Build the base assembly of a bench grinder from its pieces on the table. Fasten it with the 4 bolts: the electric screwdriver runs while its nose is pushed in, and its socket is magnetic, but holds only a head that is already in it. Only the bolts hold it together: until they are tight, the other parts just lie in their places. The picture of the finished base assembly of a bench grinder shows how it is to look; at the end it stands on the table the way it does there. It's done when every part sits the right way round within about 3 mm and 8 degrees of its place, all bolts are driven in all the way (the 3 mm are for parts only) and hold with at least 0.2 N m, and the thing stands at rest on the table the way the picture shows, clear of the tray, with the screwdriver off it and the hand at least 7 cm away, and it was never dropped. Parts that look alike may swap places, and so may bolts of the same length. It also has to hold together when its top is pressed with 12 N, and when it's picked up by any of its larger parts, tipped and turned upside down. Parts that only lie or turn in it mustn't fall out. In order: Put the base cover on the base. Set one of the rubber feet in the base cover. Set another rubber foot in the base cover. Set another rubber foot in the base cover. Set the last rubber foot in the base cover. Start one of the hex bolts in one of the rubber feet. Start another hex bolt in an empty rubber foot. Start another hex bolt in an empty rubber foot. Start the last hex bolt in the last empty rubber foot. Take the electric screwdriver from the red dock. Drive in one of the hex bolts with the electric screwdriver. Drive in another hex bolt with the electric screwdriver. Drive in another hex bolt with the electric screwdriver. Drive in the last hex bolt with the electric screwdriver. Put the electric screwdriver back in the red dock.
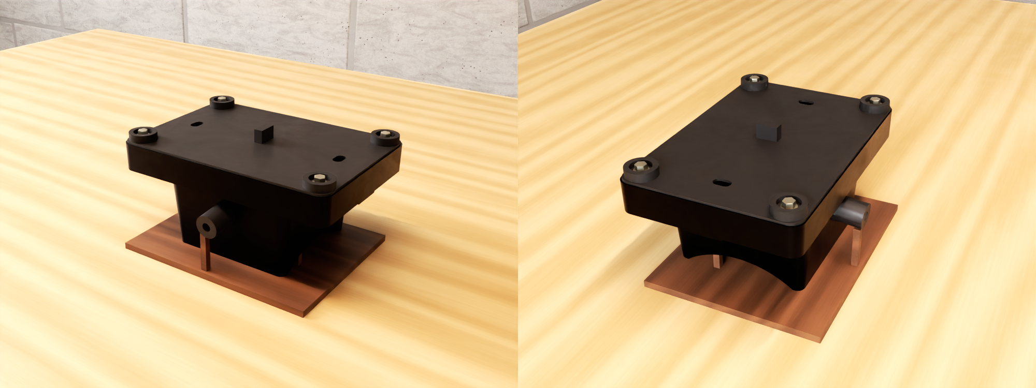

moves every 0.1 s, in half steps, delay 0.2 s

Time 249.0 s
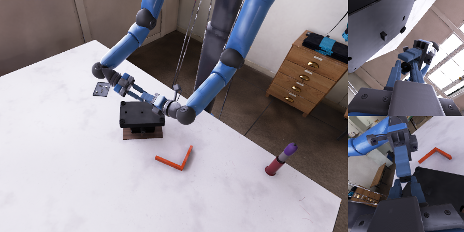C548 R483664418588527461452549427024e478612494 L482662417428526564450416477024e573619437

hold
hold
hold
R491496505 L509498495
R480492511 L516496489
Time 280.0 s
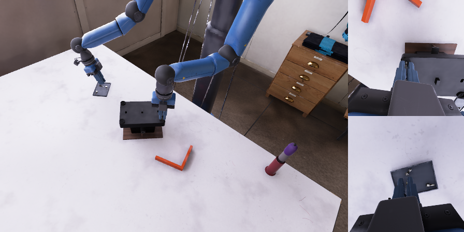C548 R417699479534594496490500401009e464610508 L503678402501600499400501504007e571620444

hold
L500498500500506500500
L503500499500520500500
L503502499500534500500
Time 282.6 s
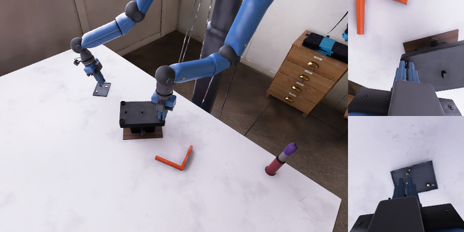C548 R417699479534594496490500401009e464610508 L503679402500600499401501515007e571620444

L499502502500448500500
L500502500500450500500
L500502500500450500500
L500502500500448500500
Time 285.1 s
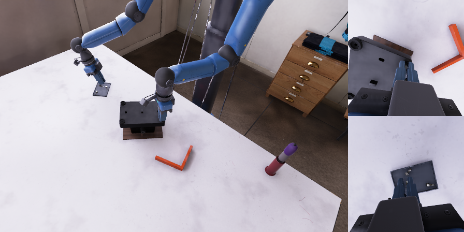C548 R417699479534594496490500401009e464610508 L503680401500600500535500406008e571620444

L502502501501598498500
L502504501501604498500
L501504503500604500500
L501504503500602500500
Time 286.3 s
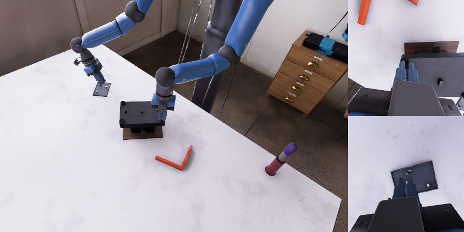C548 R417699479534594496490500401009e464610508 L503680402500600499404501529008e571620444

L503504499500604500500
L503504499500604500500
L503504499500604500500
L501504498500602500500
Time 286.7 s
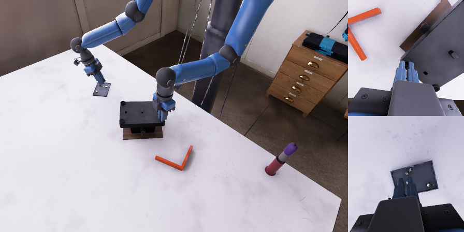C548 R417699479534594496490500401009e464610508 L503680402500600499453500588008e571620444

L501504498498604499500
L501504498498604499500
L501504498498604499500
L500504500500604500500
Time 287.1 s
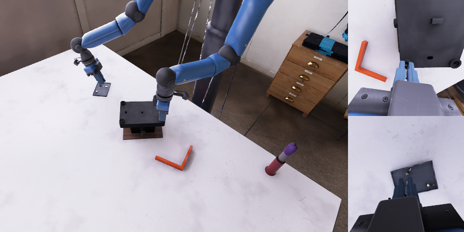C548 R417699479534594496490500401009e464610508 L504680402499600499528501596008e571620444

L500504500500602500500
L500504500500602500500
L500504500500604500500
L500504500500604500500
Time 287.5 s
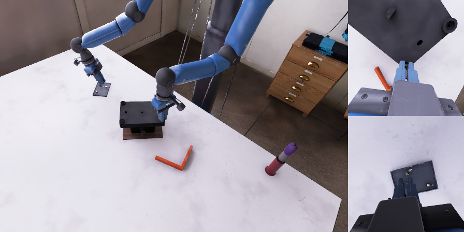C548 R417699479534594496490500401009e464610508 L504680401499600500587501549008e571620444

L500504500500604500500
L500504500500604500500
L500504500500604500500
L500504500500602500500
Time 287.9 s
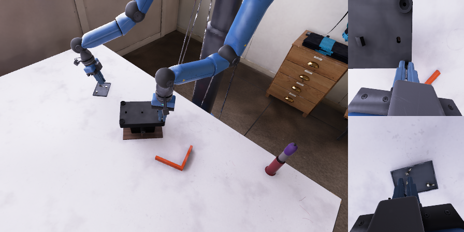C548 R417699479534594496490500401009e464610508 L503680401500600500598500482008e571620444

L500502500500572500500
L500502500500532500514
L500502500501508498508
hold
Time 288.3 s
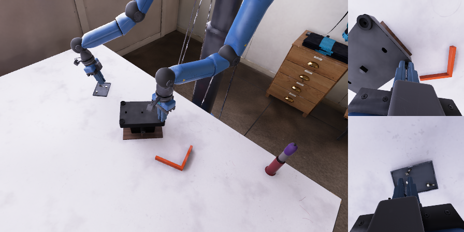C548 R417699479534594496490500401009e464610508 L503680401499600500571500429007e571620444

hold
hold
hold
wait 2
L498498499500498500500
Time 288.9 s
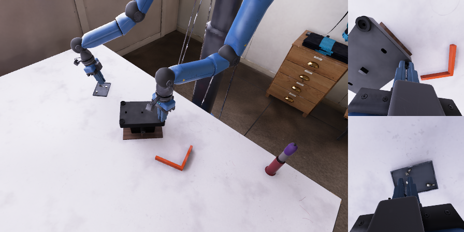C548 R417699479534594496490500401009e464610508 L503680401500600500570500428007e571620444

L500498500500470500500
L502500501500430500500
L502500501500408500500
L500498500500404500500
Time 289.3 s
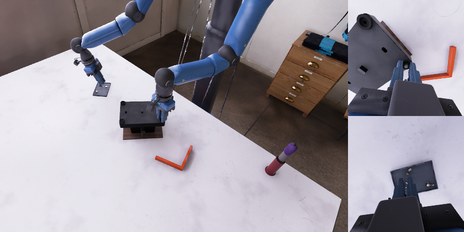C548 R417699479534594496490500401009e464610508 L503681401500600500581500441015e571620444

L500498500500404500500
L500500500500402500500
L502500501500402500500
L502500501500402500500
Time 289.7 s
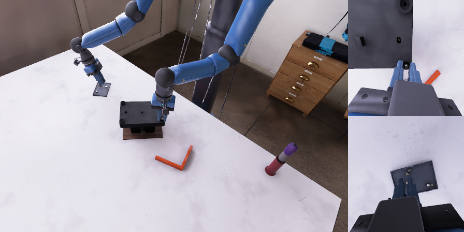C548 R417699479534594496490500401009e464610508 L503680401500600500599500511015e571620444

L502498501500404500500
L502498501500404500500
L502500501500402500500
L500500500500402500500
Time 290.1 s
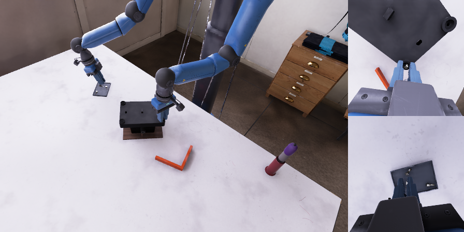C548 R417699479534594496490500401009e464610508 L504680402500600499566501575015e571620444

L500500500500402500500
L499500502500404500484
L499500502500434500500
L500500500500472500500
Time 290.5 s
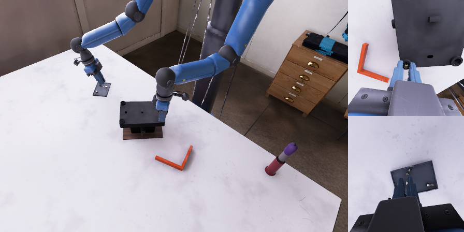C548 R417699479534594496490500401009e464610508 L504680402500600499506501600015e571620444

hold
hold
hold
L500500500500502500500
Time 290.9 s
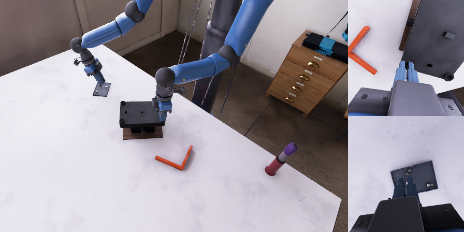C548 R417699479534594496490500401009e464610508 L503681402500600499475501597007e571620444

L500500500500530500500
L500502500500570500500
L501502498500592500500
L501502498500596500500
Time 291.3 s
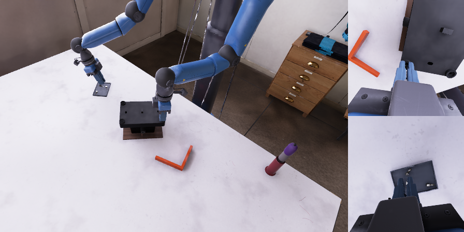C548 R417699479534594496490500401009e464610508 L503681402500600499501501600007e571620444

L501504498500596500500
L501504498500598500500
L501504498500598500500
L501504498500598500500
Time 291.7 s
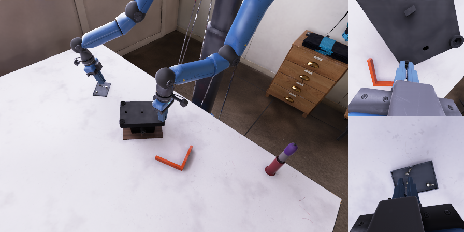C548 R417699479534594496490500401009e464610508 L504681402500600500568500573007e571620444

L498502499500598500500
L498502499500598500500
L498502499499598502500
L500502500499598502500
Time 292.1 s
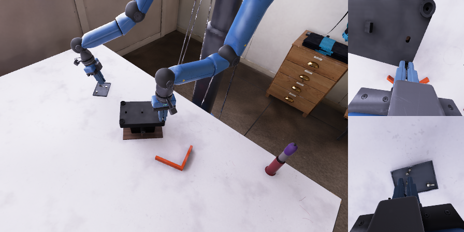C548 R417699479534594496490500401009e464610508 L503681401500600500600500507007e570620444

L500502500500598500500
L500502500500596500500
L500500500500568500500
L498498499500528500500
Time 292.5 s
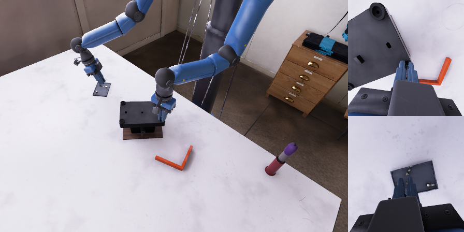C548 R417699479534594496490500401009e464610508 L503681401500600500578500437007e571620444

L498496499
hold
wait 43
R500502500 L500496500500500500514
R499510502500502500500 L500496500500500500511
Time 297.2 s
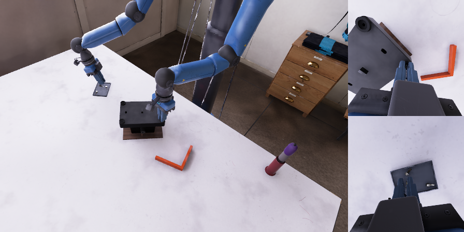C548 R417699479534594496490500401009e464610508 L503681401500600500570500428007e571620444

R498516504500504500500
R498522504
R499524502
R500518500
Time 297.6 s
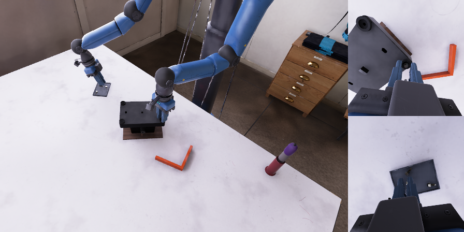C548 R417703480534594496488500401009e462608508 L503680401500600500570500428018e571620444

R502512501
hold
hold
R500498500500500500491
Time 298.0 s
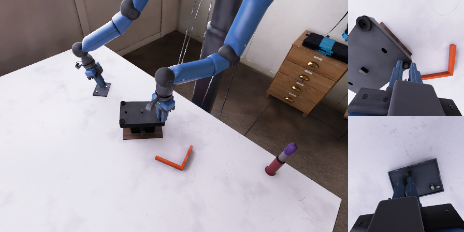C548 R417706480534594496488500401009e459607507 L503680401500600500570500428018e571620444

hold
hold
R500500500
hold
hold
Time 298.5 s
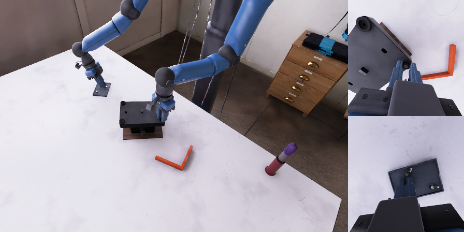C548 R417706480534594496488500401004e459607507 L503680401500600500570500428018e571620444

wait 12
R500496500
R500490500
R500476496
R502456490501496503500
R515446476498486510500
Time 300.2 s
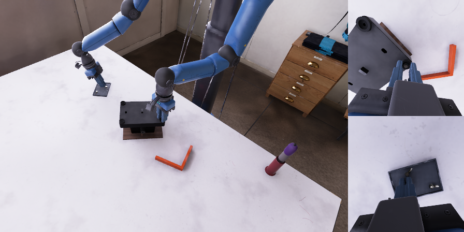C548 R417704480534594496488500401004e461608507 L503680401500600500570500428018e571620444

R531450455496476518500
R546454442495470522500
R556454438494466524500
R564454441493466525500
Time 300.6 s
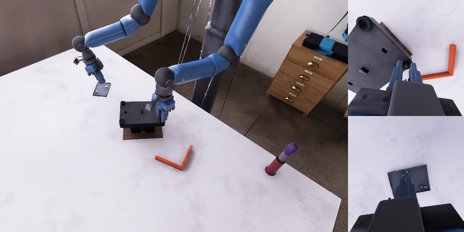C548 R420695474527596498498498400004e473614509 L503680401500600500570500428018e571620444

R568458445490466526500
R575468450489466526500
R581478455487466525500 L500498500
R582490458484464526500
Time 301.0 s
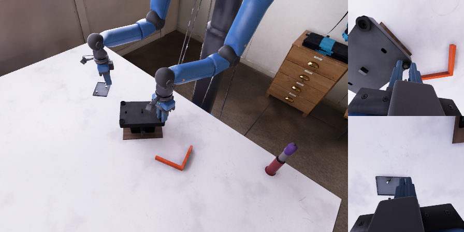C548 R435684460505600496527495404004e495621515 L503680401500600500570500428018e571620444

R582500458481462527500
R583508463480460526500 L499492502
R585512468480460524500 L498480504
R587514473479460523500 L499470517500492500500
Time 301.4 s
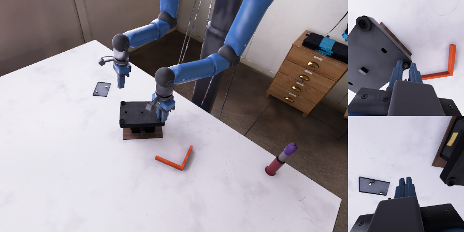C548 R453682450488598484554493416004e508622527 L503680401500600500570500428018e571620444

R590512479474458523500 L496462542502480501500
R593506489473456521500 L501462571504468500500
R592498495474456519500 L509468592506458501500
R592494500472456518500 L516472601506452501500
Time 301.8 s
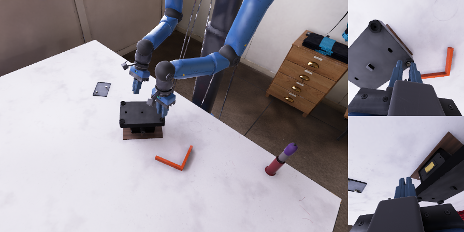C548 R472685445479590463578493438004e512620544 L502673407499600501577501436018e573621447

R593490507473454516500 L520472601505450498500
R593484513473454512500 L524472598506450496500
R589478520474456510500 L527474596508450497500
R580476523474460508500 L532480589508450497500
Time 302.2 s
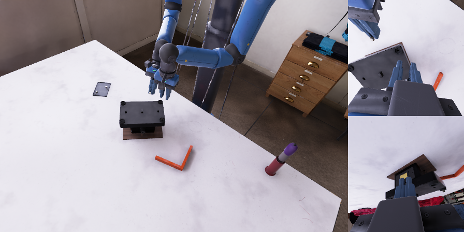C548 R492683446484578439595496469004e509615560 L506666429499600504595502468018e582622453

R566476523478466505500 L538486581506454496500
R554476522483472503500 L531498558506466496500
R543480521486476502500 L516514529503484497500
R528488517490484502500 L504520511
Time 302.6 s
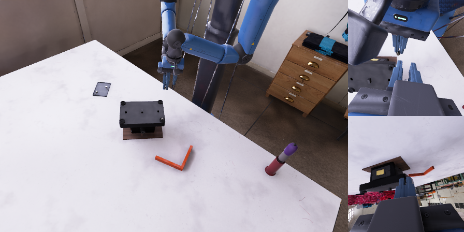C548 R508677451499565424600499497004e501610570 L513662448499600507600501503018e592622455

R512494508
hold
hold
hold
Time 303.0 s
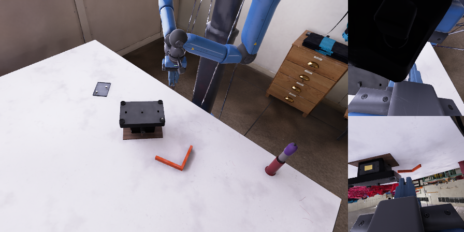C548 R513675454505561421600500507004e498608573 L515665450499600508600500507018e592622455

R500500500 L500500500
hold
hold
hold
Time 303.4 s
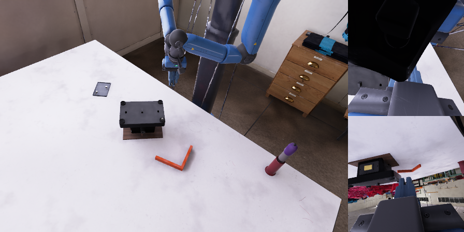C548 R513675454505561421600500506004e498609573 L515665450499600508600500507018e592622455

hold
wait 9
L500504500
L498510499500498500500
L499516497
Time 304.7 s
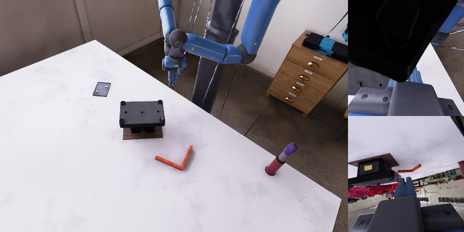C548 R513675454505561421600500506004e498609573 L514665450499600508600500507018e592622455

L499518497
L498516499
L497512501
L500506500
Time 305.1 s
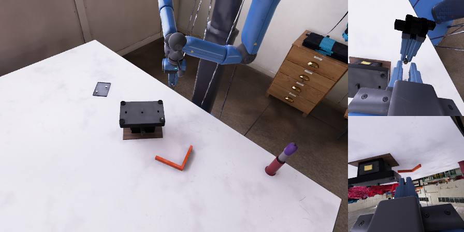C548 R513675454505561421600500506004e498609573 L514669450499600508600500508018e593622455

L500502500
hold
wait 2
L500500500500500500482
hold
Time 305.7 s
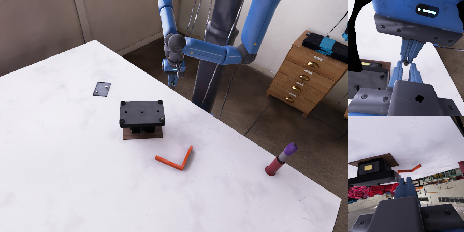C548 R513675454505561421600500506004e498609573 L514670450499600508600500508018e593622455

hold
hold
hold
hold
hold
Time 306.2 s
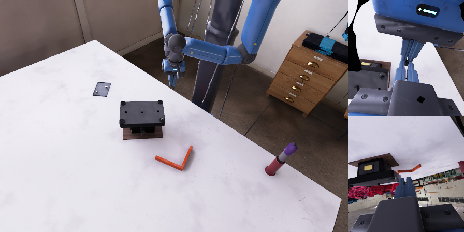C548 R513675454505561421600500507004e498609573 L514670450499600508600500508008e593622455

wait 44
R500500500500500500515
R500500500500500500511
hold
hold
L500498500
hold
R498496504 L500496500
